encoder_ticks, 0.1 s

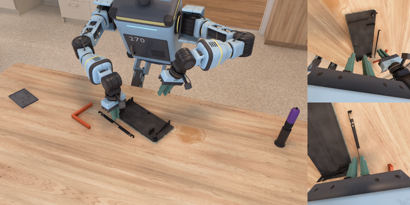R joints 111 1 -87 58 -99 87 -9, 595 10 55, 0 0 -100, 91 -42 0, 10. L joints 130 59 -96 109 -71 69 -89, 499 215 182, 6 -42 -91, 67 -66 34, 22. Torso joints 365. Base. Camera 1438 456 942, -73 -22 -65, -30 95 1
3307,2062,1056,2707,916,3040,1950,10,3526,2714,953,3291,1244,2834,1035,22,365,0,0,2048

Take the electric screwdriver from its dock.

3341,2067,1073,2718,936,3074,1955,10,3526,2714,953,3291,1244,2834,1035,22,365,0,0,2048
